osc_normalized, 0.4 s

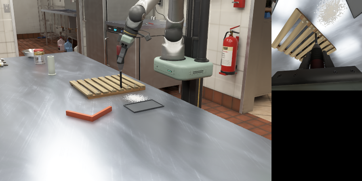R 528 262 167, 28 -21 -94, 62 79 1, 35. Base. Camera 1147 1540 455, -46 -84 -30, -88 48 0

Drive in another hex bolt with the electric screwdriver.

[-0.002, 0.004, -0.002, 0.000, 0.000, 0.000, 0.54, 0.000, 0.000, 0.000]
